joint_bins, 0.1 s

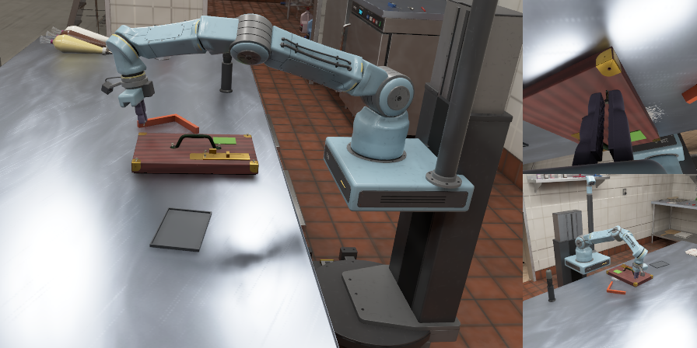R joints -14 67 -49 52 10 106 137, 709 -36 78, -19 4 -98, -25 -97 1, 6. Torso joints 431. Base. Camera 579 1364 586, -13 -89 -43, -99 11 7

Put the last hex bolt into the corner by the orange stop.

132 131 128 122 126 134 130 0 128 128 128 128
